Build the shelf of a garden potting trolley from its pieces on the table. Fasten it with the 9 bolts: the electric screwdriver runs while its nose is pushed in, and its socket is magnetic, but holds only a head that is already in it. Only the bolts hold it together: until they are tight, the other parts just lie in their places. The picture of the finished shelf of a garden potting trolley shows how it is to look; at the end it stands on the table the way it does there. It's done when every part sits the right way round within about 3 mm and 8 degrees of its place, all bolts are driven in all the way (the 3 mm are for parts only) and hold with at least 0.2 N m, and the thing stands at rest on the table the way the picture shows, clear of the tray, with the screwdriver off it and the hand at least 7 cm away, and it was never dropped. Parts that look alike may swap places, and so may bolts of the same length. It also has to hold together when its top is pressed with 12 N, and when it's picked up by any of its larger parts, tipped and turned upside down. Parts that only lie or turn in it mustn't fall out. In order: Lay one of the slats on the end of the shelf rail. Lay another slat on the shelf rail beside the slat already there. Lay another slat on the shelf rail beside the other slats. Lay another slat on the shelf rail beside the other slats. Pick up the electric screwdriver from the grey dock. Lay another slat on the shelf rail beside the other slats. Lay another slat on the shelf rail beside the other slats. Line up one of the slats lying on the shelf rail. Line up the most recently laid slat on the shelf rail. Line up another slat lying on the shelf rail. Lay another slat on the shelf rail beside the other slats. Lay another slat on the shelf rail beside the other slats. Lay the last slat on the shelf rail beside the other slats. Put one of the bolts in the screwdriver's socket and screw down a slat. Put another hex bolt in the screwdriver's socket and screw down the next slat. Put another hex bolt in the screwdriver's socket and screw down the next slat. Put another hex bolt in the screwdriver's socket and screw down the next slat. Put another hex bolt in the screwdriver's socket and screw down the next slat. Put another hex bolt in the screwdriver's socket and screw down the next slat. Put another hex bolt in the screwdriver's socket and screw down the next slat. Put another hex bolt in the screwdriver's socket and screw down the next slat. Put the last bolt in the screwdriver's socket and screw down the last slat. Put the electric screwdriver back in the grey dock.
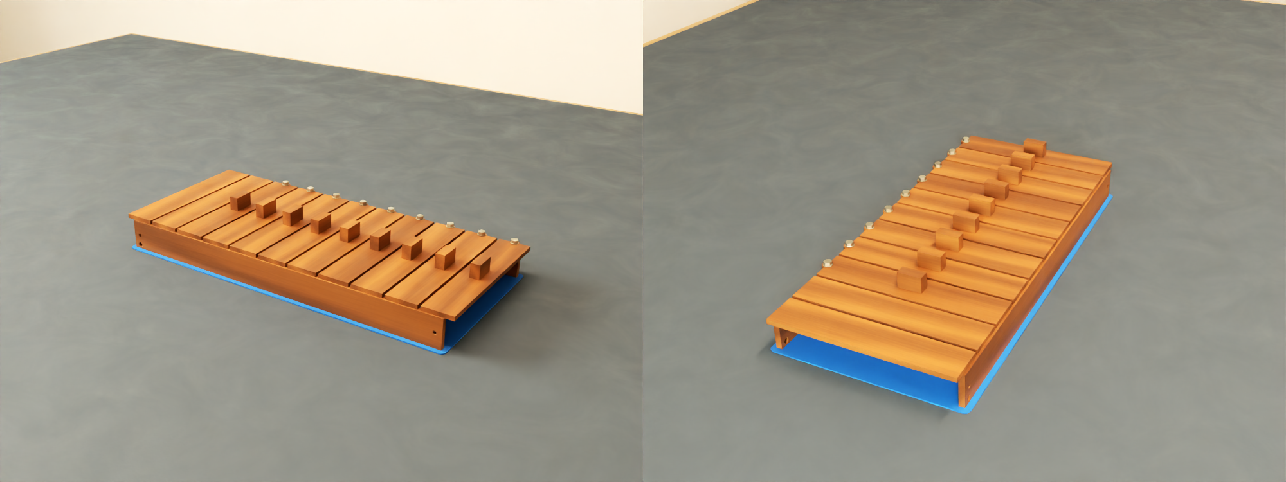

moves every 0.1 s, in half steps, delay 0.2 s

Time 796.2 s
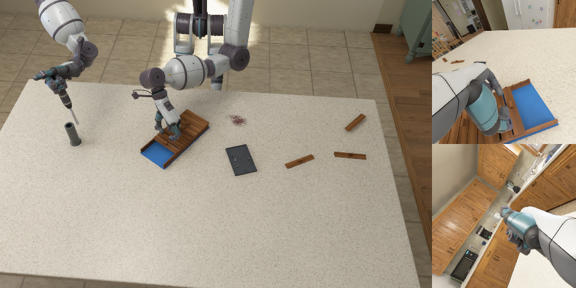C550 R357751520532500405405500468000t571623596i533557570m507545570e310698658 L447824530486597482420500560016t524467633i525416635m509446593e520795628

L493532493
L496528494
L498518496
hold
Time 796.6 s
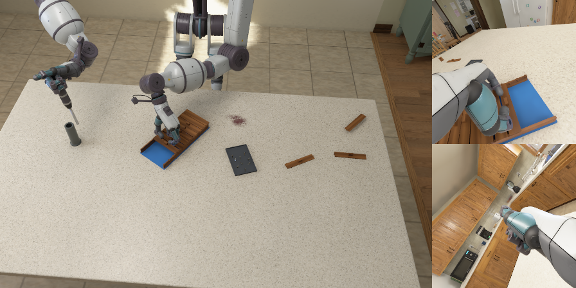C550 R357752520532500405405500468000t571623596i533557570m507545570e310698658 L445830529486597482421500561016t524467633i525416635m509446593e519796628

hold
Lt500498500i500502500
Lt500495500i501505500
hold
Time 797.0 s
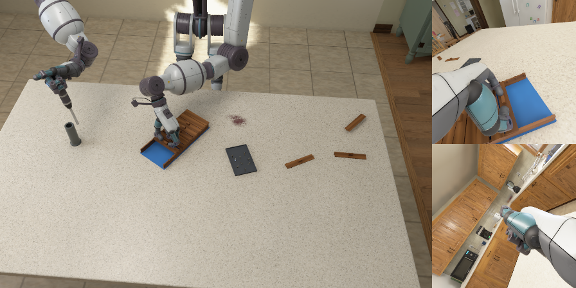C550 R357751520532500405405500468000t571623596i533557570m507545570e310698658 L445832528486597482421500561016t524467633i525416635m509446593e519796628

Li501505500
Li501505500
Lt500499500i500505500
Lt500498500i500505500
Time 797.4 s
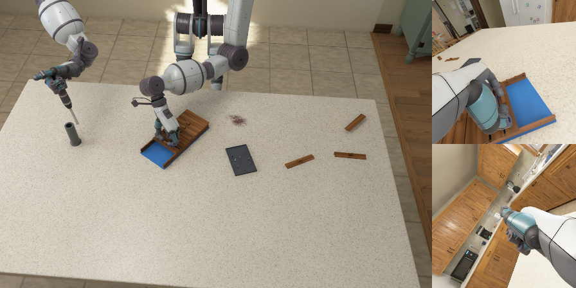C550 R356752520532500405405500468000t571623596i533557570m507545570e310698658 L445832528486597482421500561008t524462633i526422635m509446593e519796628

Lt500498500i500505500
Lt500501500i500501500
L502496502t500499499i500502499m500500499
L502492502500498500500t500496498i501503498m500501496
L502490502498494498500t500495497i501504497
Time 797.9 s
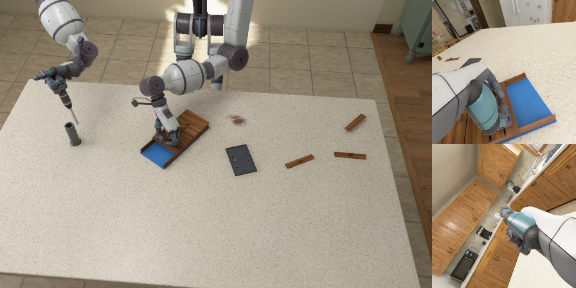C550 R357752520532500405405500468000t571623596i533557570m507545570e310698658 L445832528486597482421500561005t524462634i527426636m509446593e519796628

L502492502496492496500t501495498m500500496
Lt501494499i501506498m500500496
Lm500500496
Lm500500496
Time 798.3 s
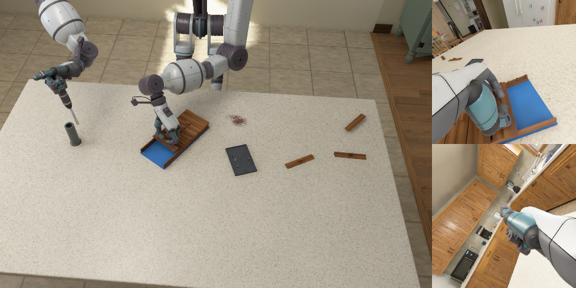C550 R357751520532500405405500468000t571623596i533557570m507545570e310698658 L446831529488597480419502558004t524461632i527427635m509446589e518796629

Lm500500496
Lm500500496
Lm500500496
Lm500499497
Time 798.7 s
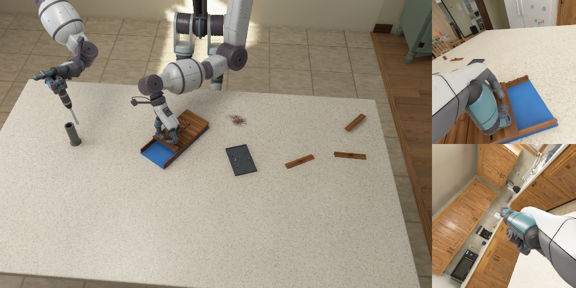C550 R357752520532500405405500468000t571623596i533557570m507545570e310698658 L446831529488597480418502558003t524460633i527427635m509446583e517796629

hold
Lm500498499
hold
hold
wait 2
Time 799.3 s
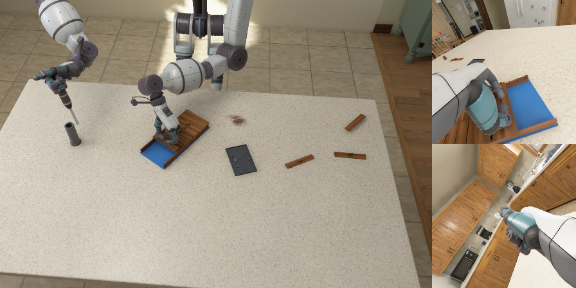C550 R357752520532500405405500468000t571623596i533557570m507545570e310698658 L446831529488597480419502558005t524461633i527427636m509444579e517796629

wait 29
Lt502494498
hold
hold
hold
hold
hold
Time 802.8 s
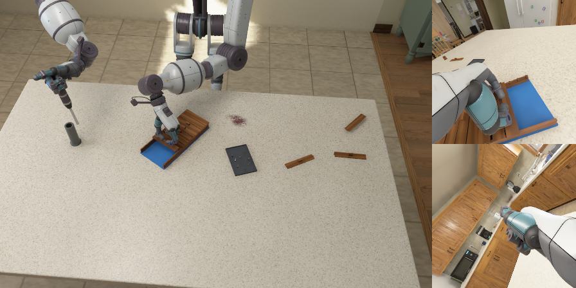C550 R357752520532500405405500468000t571623596i533557570m507545570e310698658 L446831529488597480419502558004t525460633i527427636m509444579e517796629

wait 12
Lt500495498
hold
hold
hold
hold
hold
hold
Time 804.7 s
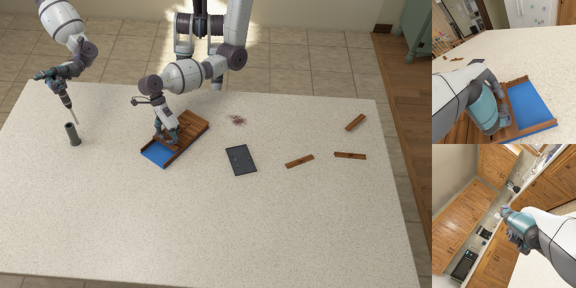C550 R357752520532500405405500468000t571623596i533557570m507545570e310698658 L446831529488597480419502558004t525460633i527427636m509444579e517796629

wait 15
Lt501495498
L502500500
L504504500500502502500e512500499
L504506500500502504500
L504506500
L502508500
L500508500
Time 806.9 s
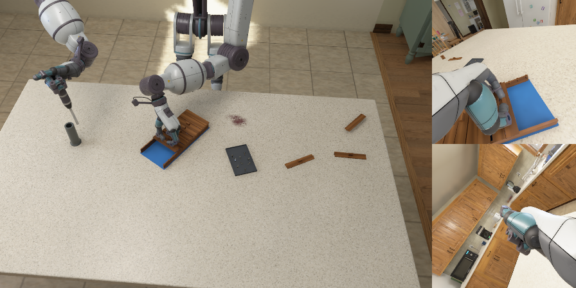C550 R357751520532500405405500468000t571623596i533557570m507545570e310698658 L446831528487597480419501559004t525460633i527427636m509444579e519796628

hold
hold
hold
hold
hold
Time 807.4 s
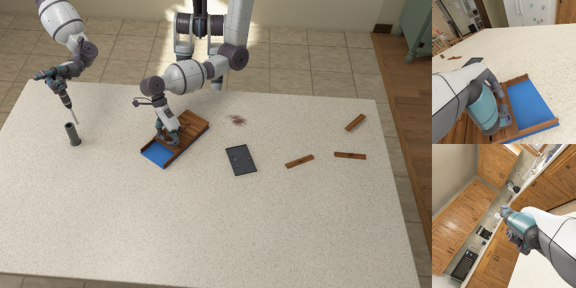C550 R357752520532500405405500468000t571623596i533557570m507545570e310698658 L446833528486597480419501559004t525460633i527427635m509444579e519796629

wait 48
L500500500
L500498500
L500496500
L502496498
hold
L502502500
Lt501495498
